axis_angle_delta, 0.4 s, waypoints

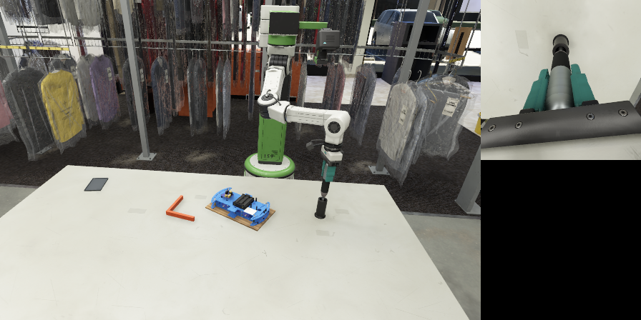R 915 199 201, 0 0 -100, -98 -20 0, 32. Base. Camera 1980 -78 810, -88 -7 -46, -8 100 2

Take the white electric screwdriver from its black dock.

position: 0.0 -0.4 6.3; rotation: 0.43 -0.87 0.23 0.2; gripper: 0.0
base: 0.0 0.0 0.0
